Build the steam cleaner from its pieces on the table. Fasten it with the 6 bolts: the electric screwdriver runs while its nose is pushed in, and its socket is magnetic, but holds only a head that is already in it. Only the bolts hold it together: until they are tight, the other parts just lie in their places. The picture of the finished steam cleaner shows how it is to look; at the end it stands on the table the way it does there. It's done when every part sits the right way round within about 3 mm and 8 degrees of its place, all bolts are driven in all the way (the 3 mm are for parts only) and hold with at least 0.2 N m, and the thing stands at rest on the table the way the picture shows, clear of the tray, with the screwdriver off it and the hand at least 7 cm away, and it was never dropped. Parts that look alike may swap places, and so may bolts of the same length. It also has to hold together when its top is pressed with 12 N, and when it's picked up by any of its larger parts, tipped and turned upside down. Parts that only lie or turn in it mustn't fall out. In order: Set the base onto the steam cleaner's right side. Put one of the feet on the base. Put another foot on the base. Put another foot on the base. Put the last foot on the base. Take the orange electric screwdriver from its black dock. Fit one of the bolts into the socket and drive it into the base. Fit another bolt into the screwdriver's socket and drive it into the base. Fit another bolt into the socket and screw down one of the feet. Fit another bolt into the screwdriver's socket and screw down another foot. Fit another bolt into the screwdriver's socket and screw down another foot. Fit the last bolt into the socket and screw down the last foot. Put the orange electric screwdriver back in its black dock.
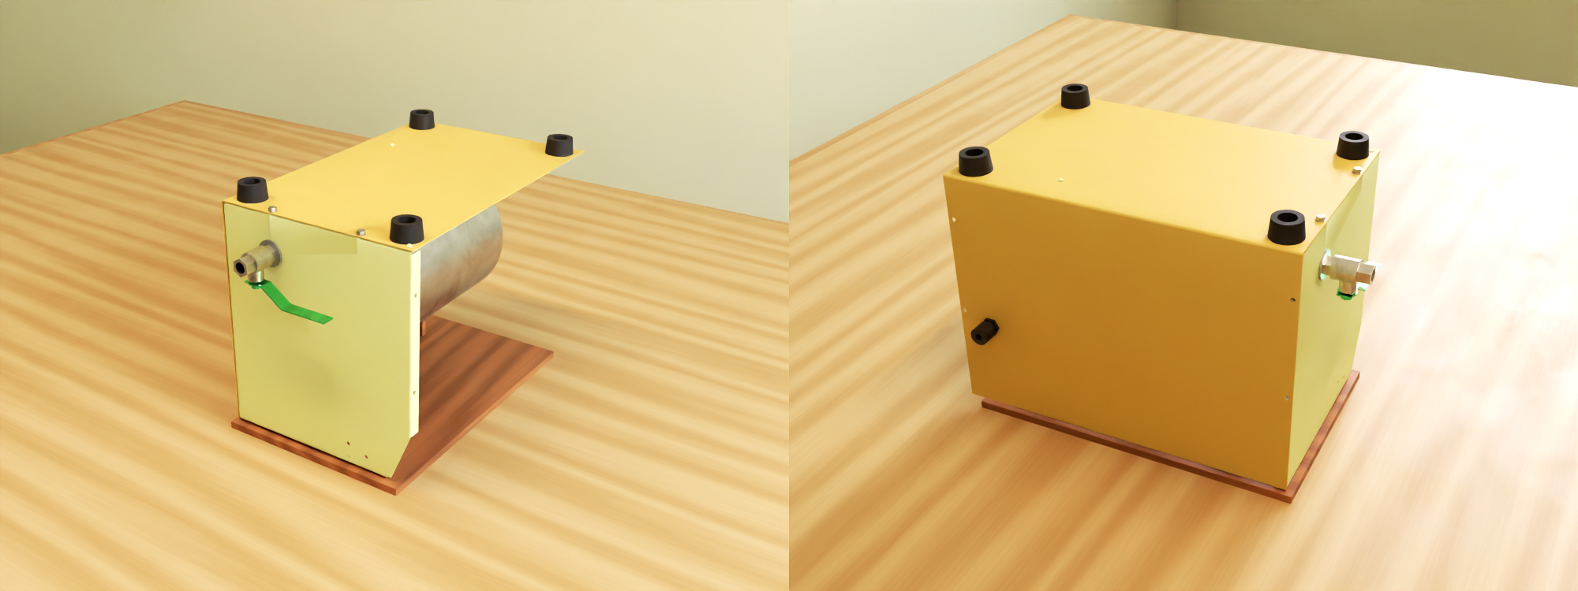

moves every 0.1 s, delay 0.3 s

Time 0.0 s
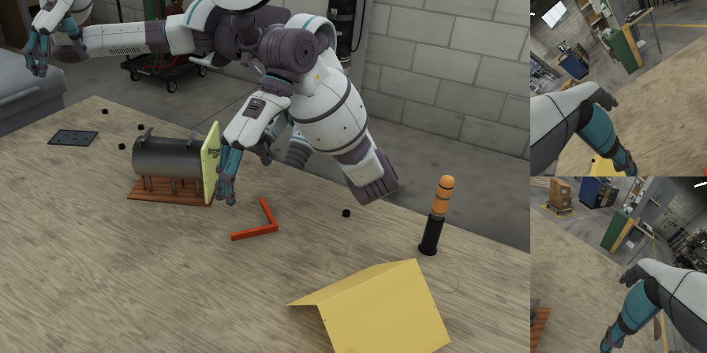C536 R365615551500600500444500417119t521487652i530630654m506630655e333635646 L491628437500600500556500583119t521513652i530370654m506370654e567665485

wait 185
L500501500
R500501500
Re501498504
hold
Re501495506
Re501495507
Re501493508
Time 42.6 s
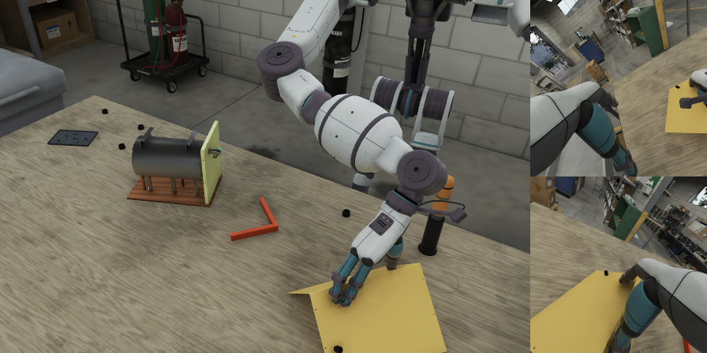C536 R554680413499600496412497453119t509482648i530630654m513640652e513610522 L620628392500600500549500587119t521513652i530370654m506370654e708632477

R498495502502505497500t529511506m487471504
R499483501501504496500t528514505m489470503
R500475500501504496500t523514504m493476502
R501473500501503497500t514510502m495487501
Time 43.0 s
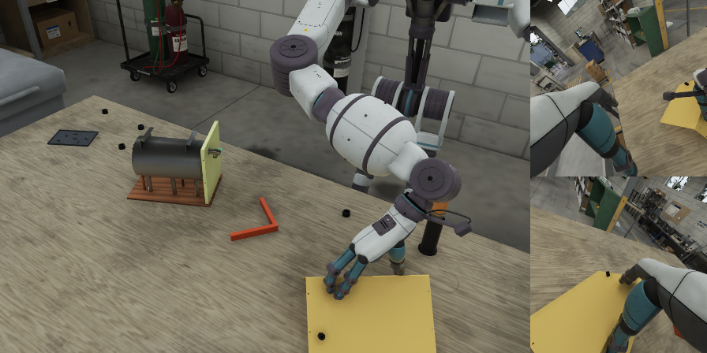C536 R554680413497600499405497469119t513480649i530630654m509638652e518604517 L620629391500600500549500587119t521513652i530370654m506370654e708632477

R501475500501501498500t496500500m501508500
R501481500t484493499m507519499
R500491500t483492498m508519498
Rt489495498
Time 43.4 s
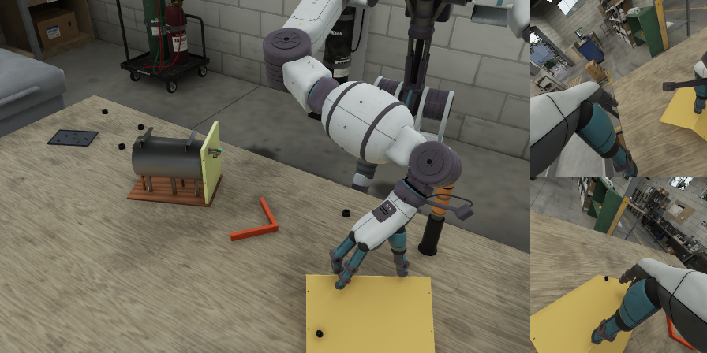C536 R553670414499600499405499469104t541495654i530630654m497608656e514599517 L619628391500600500549500587119t521513652i530370654m506370654e708632477

R500501500
Rm501502500
Rt499499500
hold
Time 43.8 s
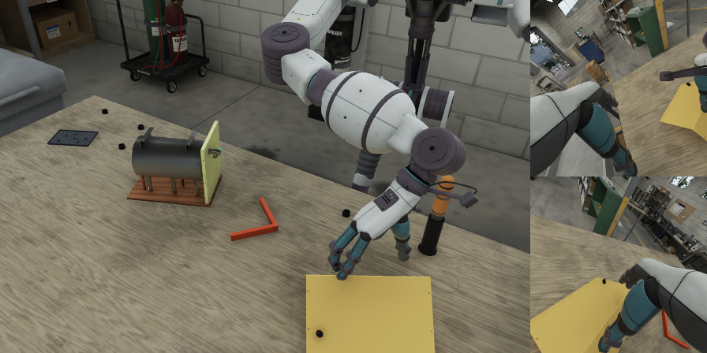C536 R554665414501600500405500469119t523487652i530630654m505629654e514597516 L619628391500600500549500587119t521513652i530370654m506370654e708631477

hold
hold
hold
hold
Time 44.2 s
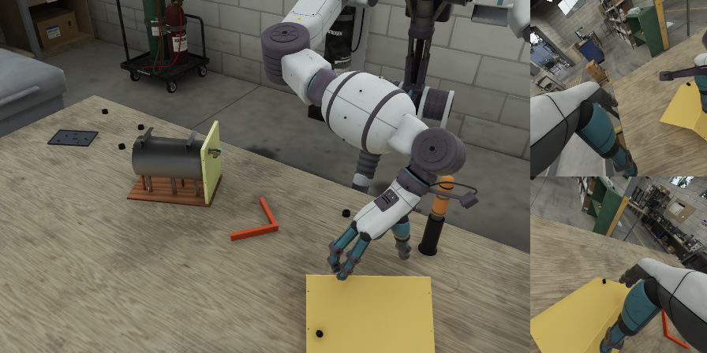C536 R554665414501600500405501469119t521486652i530630654m506630654e514597516 L619628391500600500549500587119t521513652i530370654m506370654e708631477

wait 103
R500498500500498497500t500503501i500497501m500497500 L499504502501499501500t500497501i500503501m500503500
R499493501500495490500t500506501i500494501m500493500 L496513507504496503500t500494501i500506501m500507500
R496489503500491482500t500509501i500491501m500490500 L492523513507492504500t500491501i500509501m500509500
R494485505501487475500t500510501i500491500m500490500 L487533518510488506500t500490500i500509500m500510500
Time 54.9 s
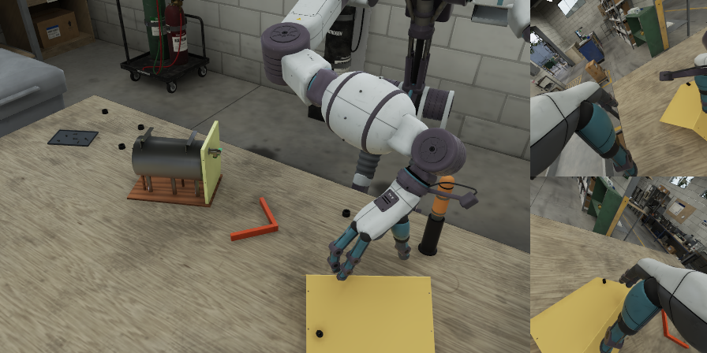C536 R554665414501600500405501469119t521486652i530630654m506630654e514597516 L619628391500600500548500587119t521513652i530370654m506370654e708632477

R493482505500486470500t500510500i500491500m500490500 L485539520511487507500t500490500i500509500m500510500
R493480505499487467500t500510500i500490500m500490500 L485542522512486507500t500490500i500510500m500511500
R494481505498488466500t500510500i500490500m500489500 L486541522512486508500t500490500i500510500m500511500
R495481504496489466500t500510500i500490500m500489500 L486540521512486508500t500489500i500510500m500511500
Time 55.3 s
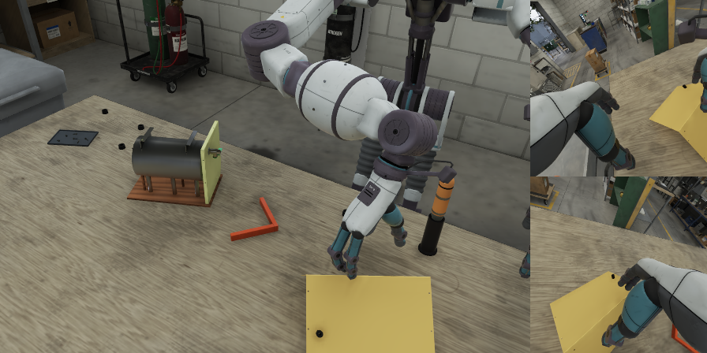C536 R554659415534594503418532453097t522499654i530616655m506617654e499598527 L614642399490599513534491593096t522500653i530384655m506383654e705641483

R495482504495492465500t500511500i500490500m500489500e485532529 L487540521512486507500t500489500i500510500m500510500
R495482505495494465500t500510500i500489500m500490500 L487539521512487507500t500489500i500511500m500510500
R496484506494496464500t500509500i500489500m500490500 L486540522512487508500t500490500i500511500m500511500
R497483505493499464500t500509500i500489500m500489500 L485541522511486508500t500491500i500511500m500511500
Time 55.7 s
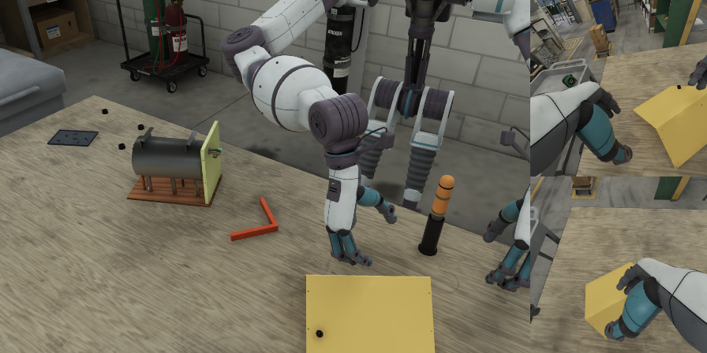C536 R554649418574567508450562439070t522512653i530603655m506603654e489608539 L608659409474593527516477596069t522487653i530397655m506397654e700653493

R497485507494502464500t500509500i500495500m500495500 L485542522511486507500t500491500i500506500m500505500
R498484508494504465500t500503500i500496500m500496500 L486541522512486507500t500493500i500506500m500505500
R499484508494507465500t500503500 L486541523512487508500t500497500m500504500
R500484508494509465500i500497499 L487541524512487508500m500501500
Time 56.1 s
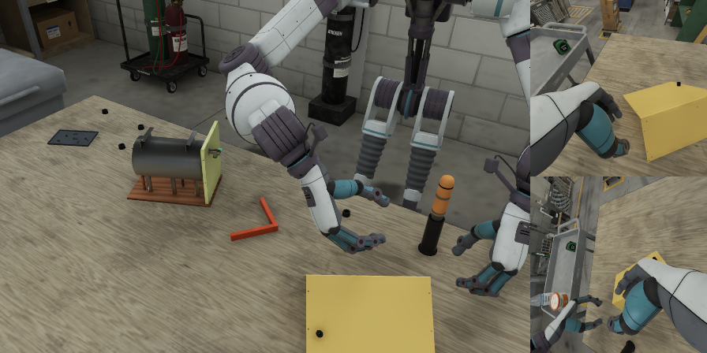C536 R554642420595530507483572432048t522523654i530590655m506591655e489620547 L601674418459584535502463593046t522476653i530410655m506409655e696661502

R502487511495512466500t500508498i500495498m500497499 L489537522510488507500t500491498i500507498m500503499
R503490515496515467500t500502500i500501500m500499500 L492528516507490505500t500499500i500500499m500501500
R504496519497517468500 L495517510505494503500i500498500
R505500523499518468500m500501501 L498507505
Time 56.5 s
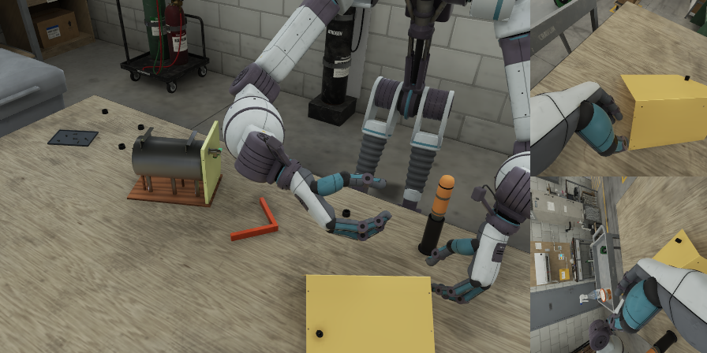C536 R554632423598481496510566426040t522527653i530587654m506588654e494639558 L595691428442572539489446583038t522471653i530414655m506413654e691672516

R506504526501520469500t500499500m500501500 L499502501
R507506527502522471500
R507509526504524473500
R507515521508525474500
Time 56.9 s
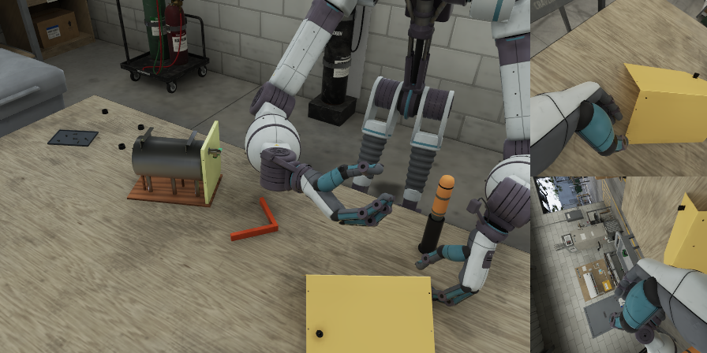C536 R554629430576441475518557420040t521528653i530588655m506588655e508661577 L593697432437567539486440579036t521470653i530414654m506414654e688676524

R507519516510524478500
R506517511510520483500
R505512509509517486500
R504513509510517486500e473489501
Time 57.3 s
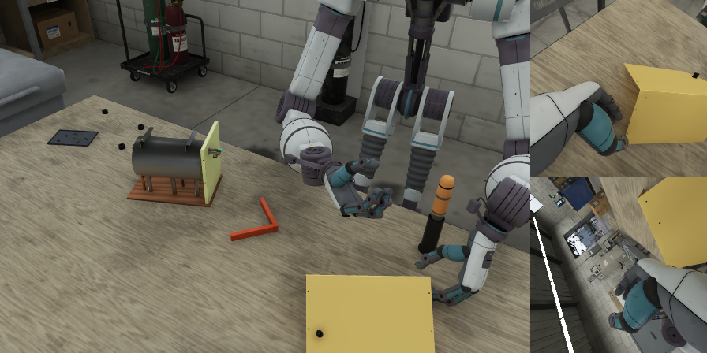C536 R556633439537423448511559420040t521528653i530588655m506588654e528678599 L593697432437567539486441579036t521470653i530414654m506414654e688676524

R505518511515520485500e490495498
R507521513519523485500
R508520512522523486500
R507519510523520487500
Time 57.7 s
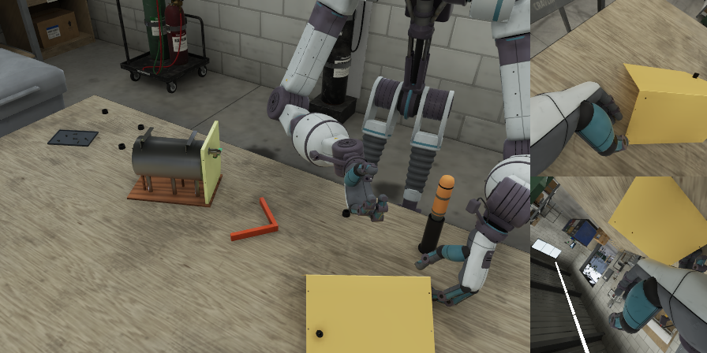C536 R555640442504428431503569428040t521528653i530588655m506588654e522676605 L593697432437567539486441579036t521470653i530414654m506414654e688676524

R505514507519515490500
R502509504512511493500
R501504502506506496500
hold
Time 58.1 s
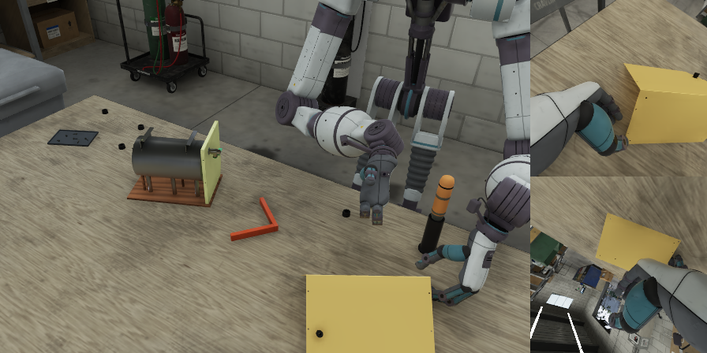C536 R557650447469455416499588453040t521528653i530588655m506588654e529678601 L593697432437567539486441579036t521470653i530414654m506414654e688675524

R500500500
L500500500
hold
hold
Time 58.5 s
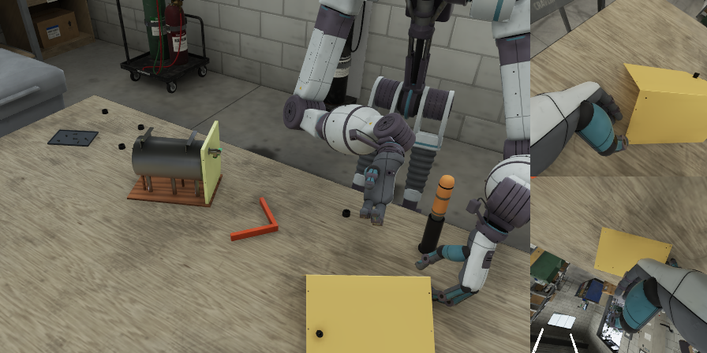C536 R557652448461463415500592460040t521528653i530588655m506588654e535680598 L593697432437567539486441579036t521470653i530414654m506414654e688675524

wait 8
L499500500
L494500502
L488500503
L484500504499499500500
L482501504
L481502503
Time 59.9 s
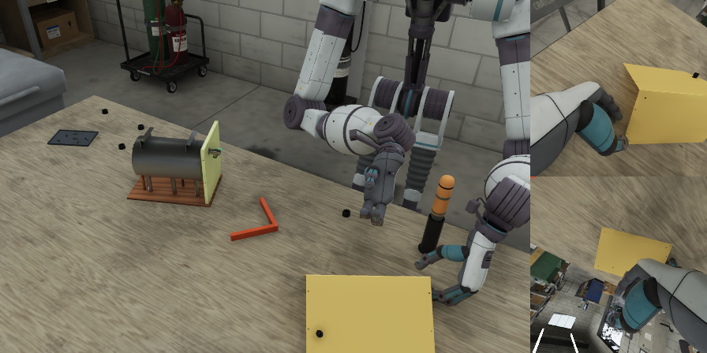C536 R557652448461463416500592460040t521528653i530588655m506588654e535680598 L592697432437567539486441579036t521470653i530414654m506414654e687676524

L482501501
L486501500
L491500500
hold
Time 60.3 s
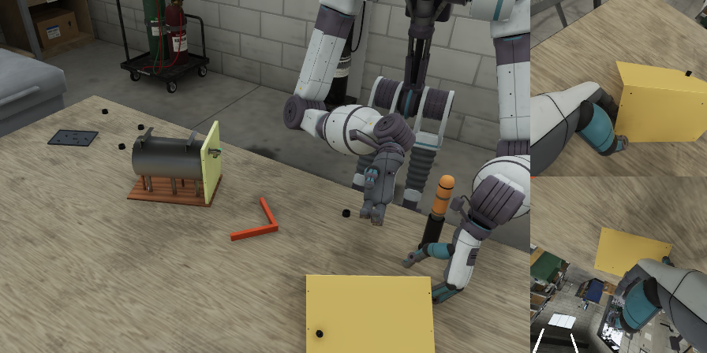C536 R557652448461463416500592460040t521528653i530588655m506588654e535680598 L584698433436567538485441580036t521470653i530414654m506414654e682677524

hold
Lt500499500
Lt500496500i500503500m500504500
Lt500495500i500504500m500505500
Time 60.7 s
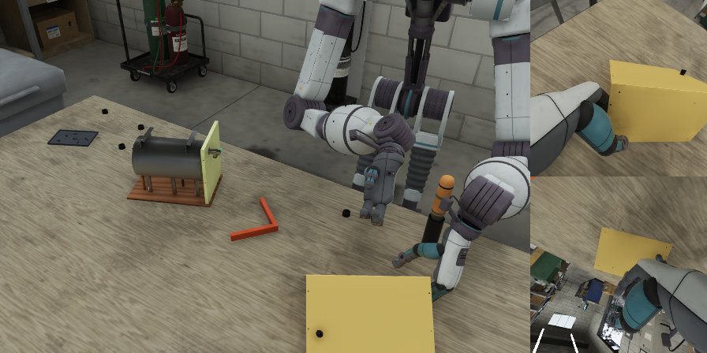C536 R557652448461463416500592460040t521528653i530588655m506588654e535680598 L580698434437567538485441580036t522470653i530414654m506414654e679677523

Lt500495500i500504500m500505500
Lt500496500i500504500m500505500
Lt500496500i500504500m500505500
Lt500496500i500504500m500505500
Lt500496500i500504500m500505500
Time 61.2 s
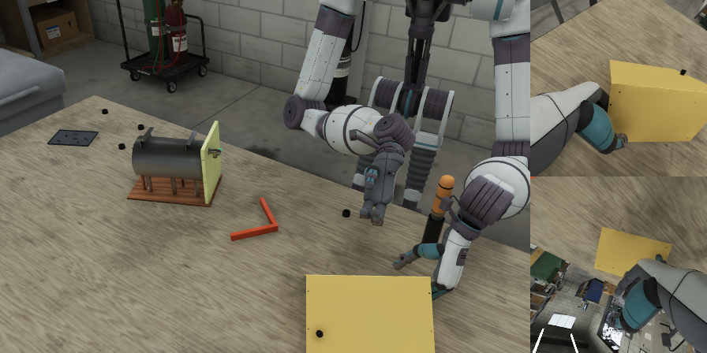C536 R557652448461463416500592460040t521528653i530588655m506588654e535680598 L580698434436567538485441580027t522465653i530418654m506419654e679677523

Lt499496500i500504500m500505500
L499500500t499496500i500505500m500505500
Lt500496500i500505500m500505500
Lt500495500i500505500m500505500
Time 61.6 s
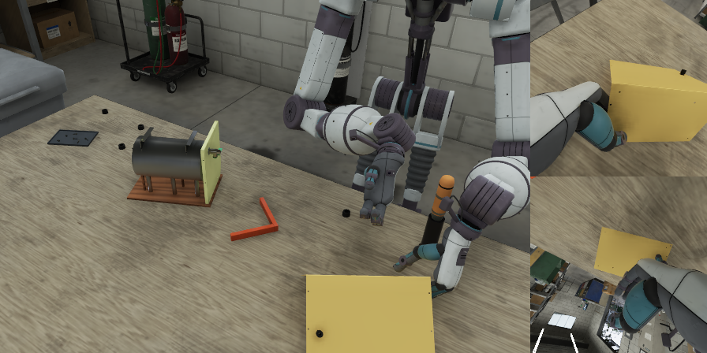C536 R557652448461463416500592460040t521528653i530588655m506588654e535680598 L580698434436567538485441580016t522461653i530423654m506425655e679677523

Lt500495500i500505500m500502500
Lt500495500i500505500m500500499
Lt500495500i500505500
Lt500497499i500502499m500503499
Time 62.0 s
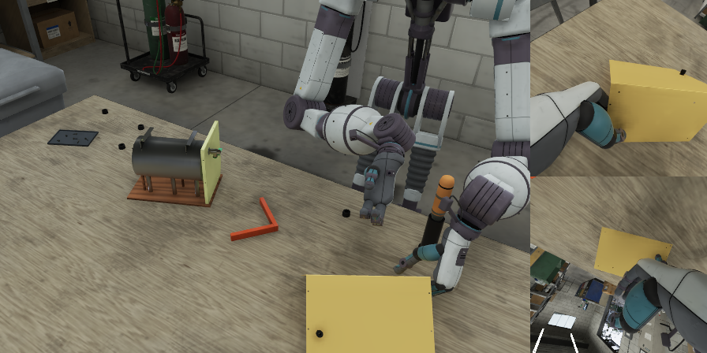C536 R557652448461463416500592460040t521528653i530588655m506588654e535680598 L580698434436567538485441580006t521455653i530429655m506430655e679677523

Lt501488495i500508496m500507498
Lt503477490i499516493m500511496
Lt504471486i499519491m501512494
Lt504472487
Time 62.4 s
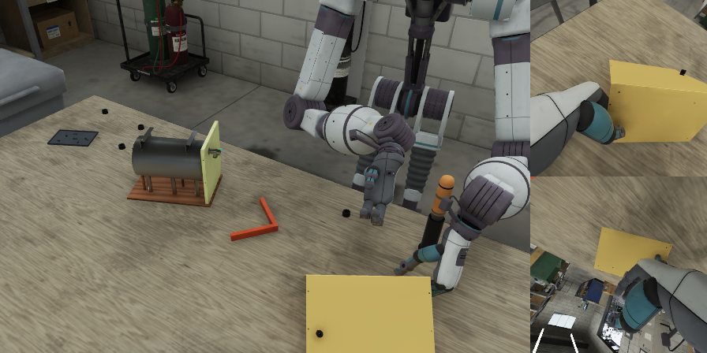C536 R557652448461463416500592460040t521528653i530588655m506588654e535680598 L580698434436567538485441580000t521451653i530433655m506430655e679677523

Li500519491m501512494
L501499500502500500500
L501496498506500500500
L501493497510500500500
L500488495515500499500
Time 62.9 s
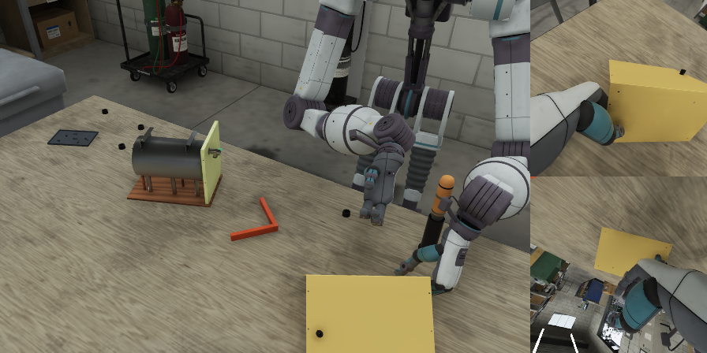C536 R557652447461463416500592460040t521528653i530588655m506588654e535680598 L580698434436567538485441580000t521448652i527434654m506432654e679677523

L501484492519500499500
L500481490520500499500m501513494
R500502499 L500480489520500499500e490480462
R500506497 L500477486520500499500e501473455
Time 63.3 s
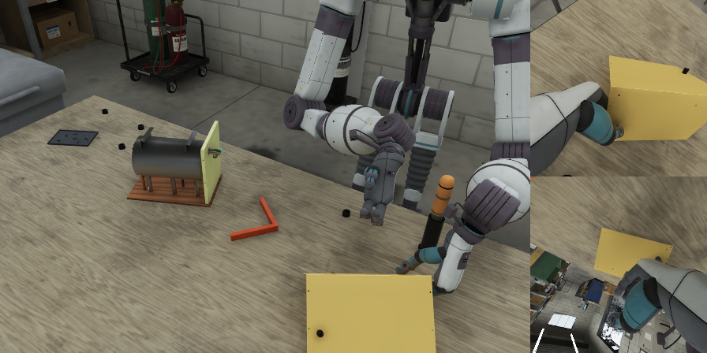C536 R557652447461463416500592460040t521528653i530588655m506588654e535680598 L580696433437561547485431570000t520448652i525435653m506431655e675675517

R500510494 L501473482520500499500e505467452
R499516492 L501473480518500499500m500514493e504465454
R499519491 L501473479516500499500i503517492e504465457
R499521490 L501475478515500499500e504464460
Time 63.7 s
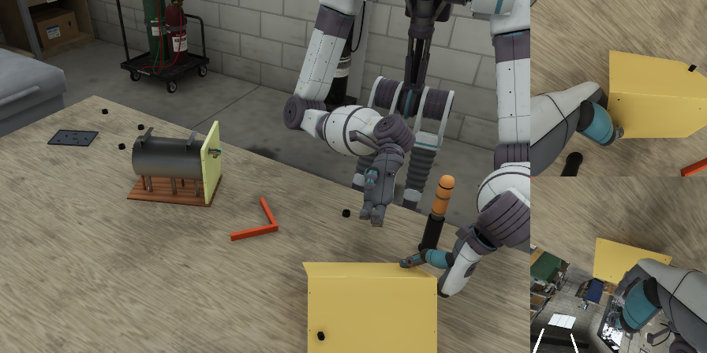C536 R557653447461463416500592460040t521528653i530588655m506588654e536680598 L579686429437546563484413547000t519449652i526435653m506431655e671667502

R500520490 L502476477513500500500e502463463
R500519489 L502477475512500500500e499462466
R501519491 L503481476511499499500e497463469
R500516493500500500500 L502484481508499499500e498469475
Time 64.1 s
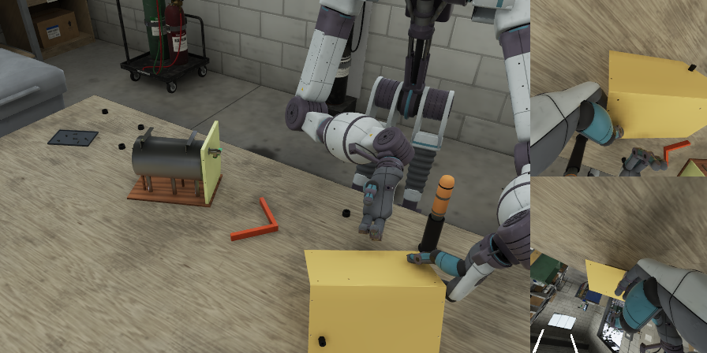C536 R556661443461463416500592460040t521528653i530588655m506588654e537680597 L579675422438529573483405525000t519449652i525435653m505431655e672652483

R500509495 L501489487505499499500e499477483
L501495494
hold
L501499500500500500500
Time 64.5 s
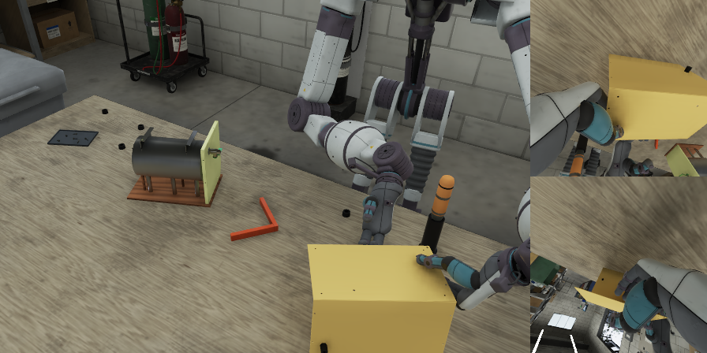C536 R556668439461462416500591459040t521528653i530588655m506588654e539680595 L580666412438518576483402510000t519449652i525435653m505432655e671637470

hold
L500499500
hold
hold
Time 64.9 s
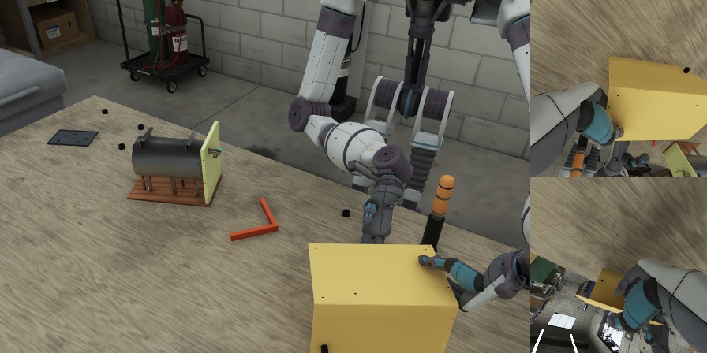C536 R556669438461462416500591459040t521528653i530588655m506588654e539681595 L580665411438516576483402507000t519449652i525435653m505432655e671635469

R500500500
hold
Lm502514493
Lt506473488
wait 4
R500500499
R500498494
R499497488 Lt505473488
R499496482500499500500
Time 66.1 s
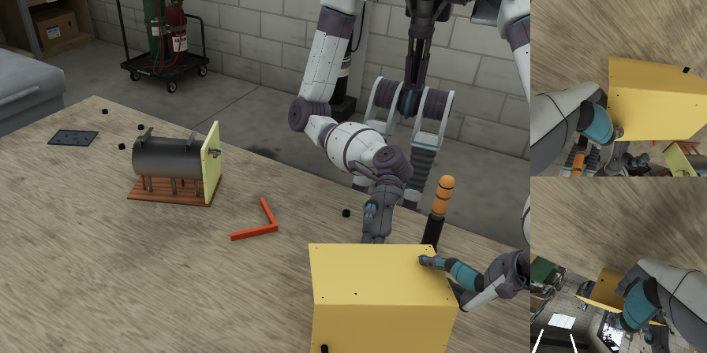C536 R556669438461463416500591459040t521528653i530588655m506588654e539680595 L580665411438516577483402507000t519449652i525435653m505432654e670635469

R498496479
R497496480 Lm502514492
R497498481
R497499482
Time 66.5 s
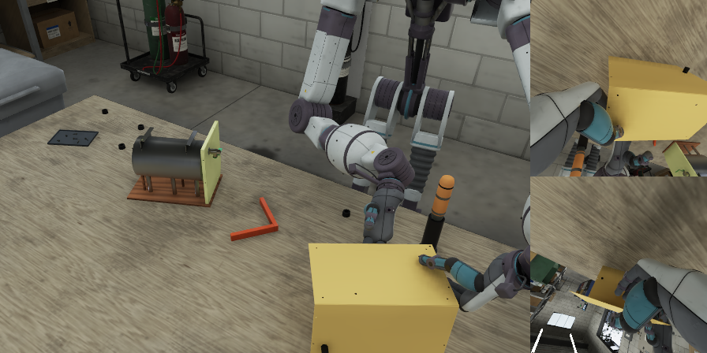C536 R556668432462462416500591459040t521528653i530588655m506588654e540680591 L580665411438516576483402507000t519449652i525435653m505432654e670635469

R496499482 Lm500515492
R496498482
R496499483 Li503518492
R497499487
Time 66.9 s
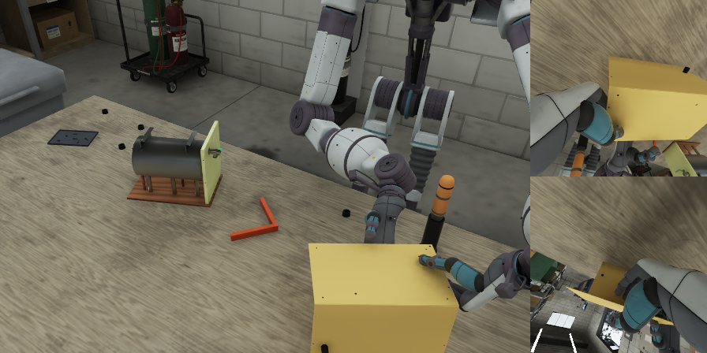C536 R555667424462462416500591459040t521528653i530588655m506588654e540677583 L580665411438516576483402507000t519449652i525435653m507432654e671635469

R498499492
R499500496 Lm501514492
hold
hold
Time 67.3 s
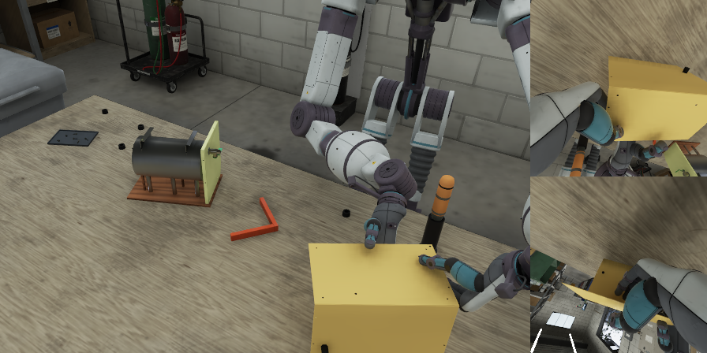C536 R553666417462462416501591459040t521528653i530588655m506588654e540675577 L580665411438516576483402507000t519449652i525435653m506432654e671635469

Rt500502500i500498500m500498500
Rt500505500i500495500m500495500
Rt500505500i500495500
Rt500505500i500495500m500495500
Rt500504500i500495500m500495500
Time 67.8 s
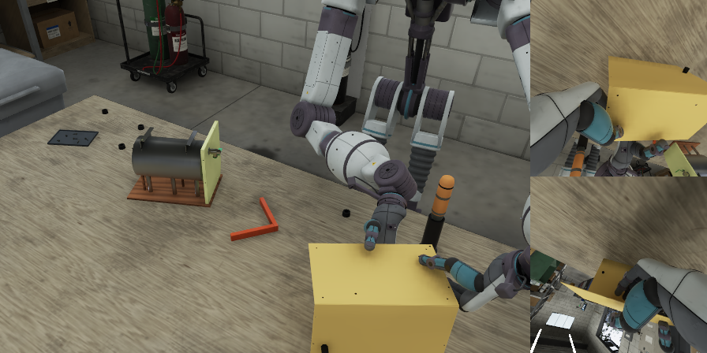C536 R553666417462462415501591459038t521529653i530587655m506587654e540675576 L580665411438516576483402507000t519449652i525435653m505432654e671635469

Rt500504500i500495500m500495500
Rt500504500i500495500m500495500
Rt500504500i500494500m500495500
Rt500504500i500494500m500495500
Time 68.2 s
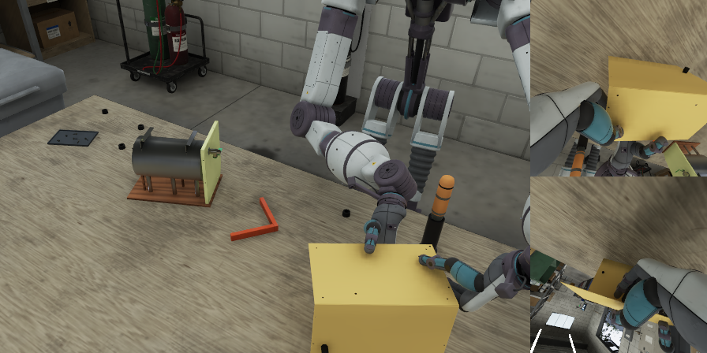C536 R553666417462462415501591459025t522535653i530580655m506580654e540675576 L580665411438516576483402507000t519449652i525435653m505432654e671635469

Rt500504500i500494500m500495500
Rt499504500i500494500m500495500
Rt499505500i500494500m500495500
Rt500505500i500494500m500495500
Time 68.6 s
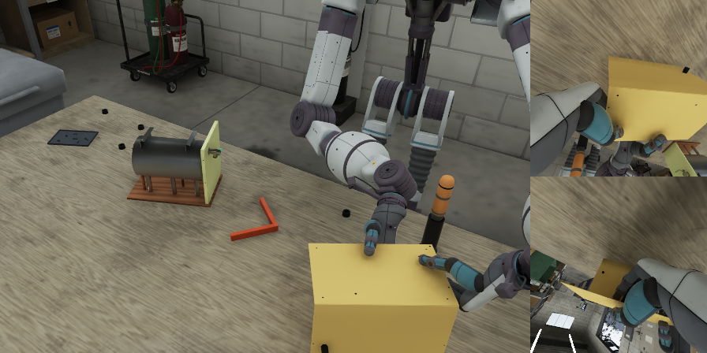C536 R553666417462462415501591459013t522540653i530573655m506574654e540675576 L580665411438516576483402507000t519449652i525435653m505432654e671635469

Rt500505500m500499500
Rt500505500m500501500
Rt501507497i500494497m500496498
Rt502519493i499486494m501491496 L500500500
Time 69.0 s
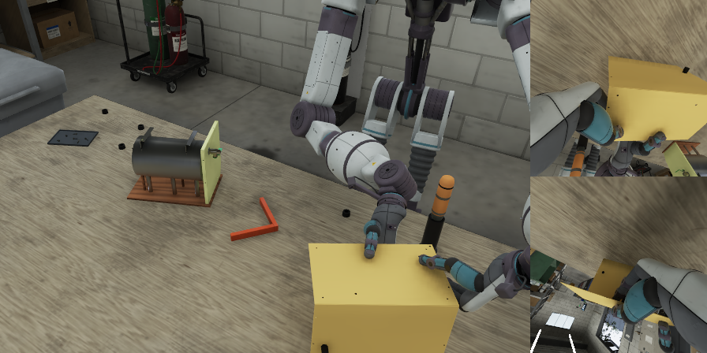C536 R553667417462463415501591459002t521545653i530566655m506569655e540675576 L580665411438516576483402507000t519449652i525435653m505432654e671635469

R500500500499500500500t504528487i499479490m501487494
R500499500t504529487i499478490
hold
hold
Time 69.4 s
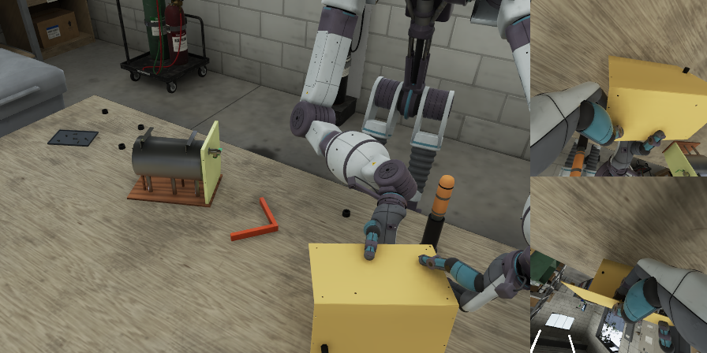C536 R553667417462463415501591460000t521548652i529565654m506569654e540675576 L580665411438516576483402507000t519449652i525435653m505432654e671635469

hold
hold
hold
hold
hold
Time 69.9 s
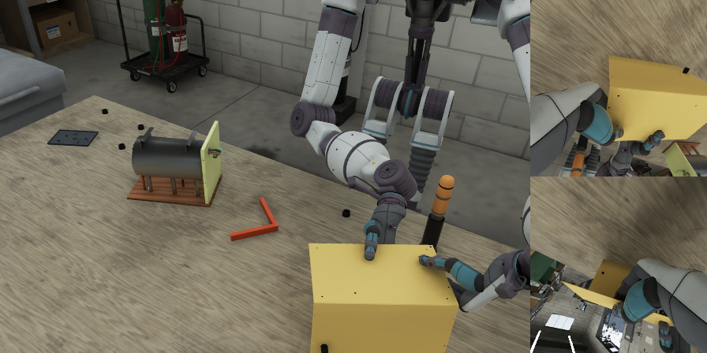C536 R553667417462463415501592460000t521549652i529564654m506568654e540675576 L580665410438517576483402508000t519449652i525435653m505432654e671635469

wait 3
Rm500488494
hold
Rm501488494
Rt505528488 L500500501t503486495i503510496m501507496
Lt499500500i500501500m500501500
Lt500501500i499500500m500499500
Li499499500
Lt500500499m500500499
Lt500501499i500499499m500499499
Lt501505500i499495499m500496499
L500500500t502510501i501489500m501491500
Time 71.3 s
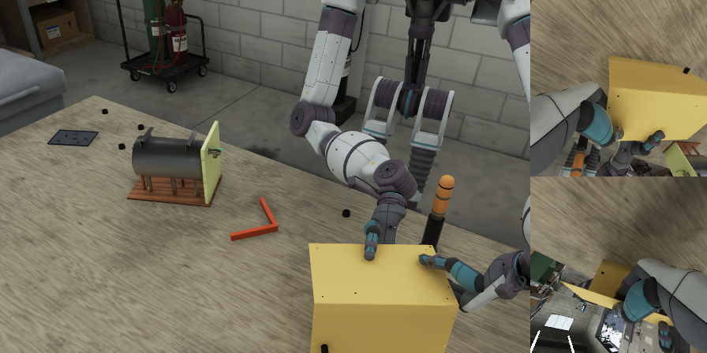C536 R553667417462463415501592460000t521549652i529564654m506568654e540675576 L580665411438516577483402507000t518451652i525433654m505430655e671635469

Lt502512501i503485501m501488500
Lt502513501i504487502m501489501
Li503493501
Lm500498500
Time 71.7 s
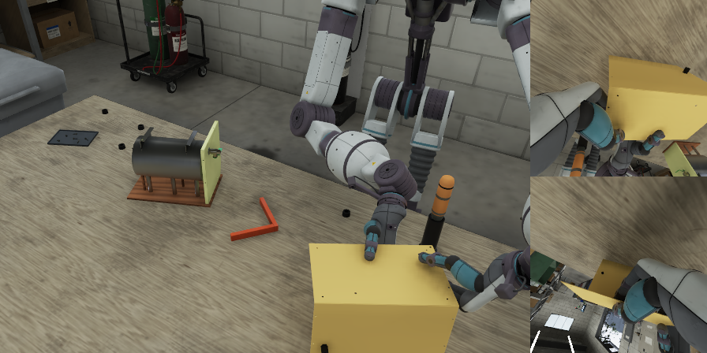C536 R553667417462463415501592460000t521549652i529564654m506568654e540675576 L580665411438516577483402507014t520458652i526425653m505423654e670634469

hold
hold
Li501500500
R500498500
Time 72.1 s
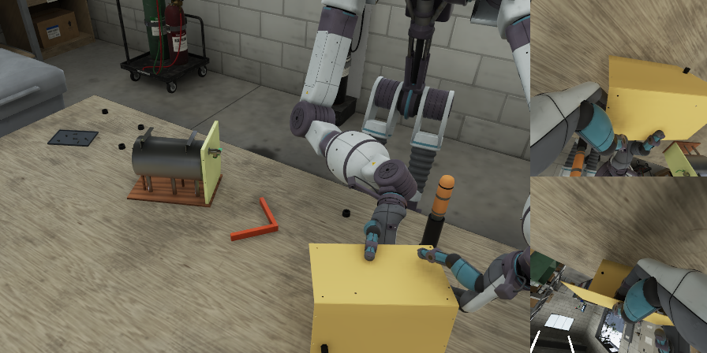C536 R553667417462463415501592460000t521549652i529564654m506568654e540675576 L580665411438516577483402507033t521469653i529415654m506415654e670634468

L504500501e507498499
L512500501e517494498
L522499500e526490497
L530498499e534486497
L530493499e536481495
L524481500e533476493
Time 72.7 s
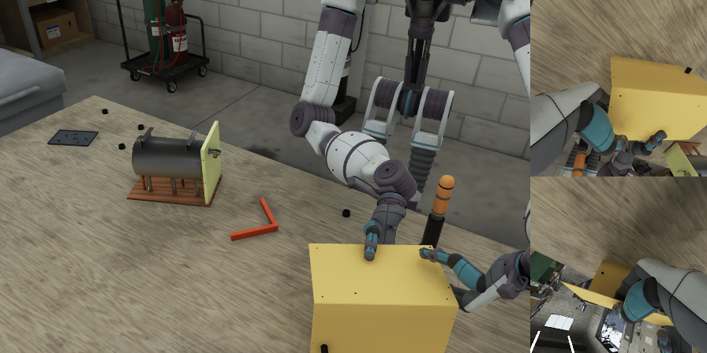C536 R553667417462463415501592460000t521549652i529564654m506568654e540675576 L582665411438517577483402507034t521469653i530415654m506415654e674633468

L515468500497501498500e526474492
L508458500491504496500
R500495501 L505454502484507494500e521464489
R500489501 L505455504477509491500
